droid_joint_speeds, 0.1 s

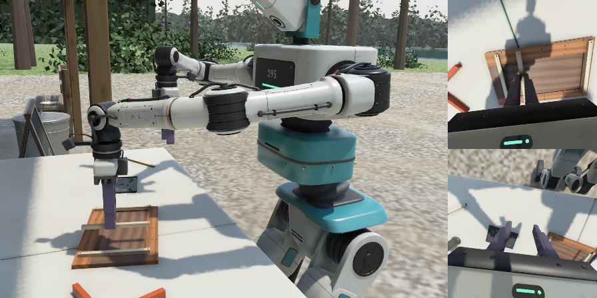R joints 62 76 -50 128 92 -104 50, 339 -329 938, 0 0 -100, 0 100 0, 56. L joints 84 -1 -95 48 89 -82 38, 563 -2 822, 0 0 -100, -22 -98 0, 10. Torso joints 330. Base. Camera 656 948 1257, -36 -90 -26, -93 37 2

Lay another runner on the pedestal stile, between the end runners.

[0.00, 0.00, 0.00, 0.00, 0.00, 0.00, 0.00, 0.56, -0.08, -0.02, -0.02, -0.06, -0.05, 0.06, -0.02, 1.00, 0.000, 0.000, 0.000, 0.00]
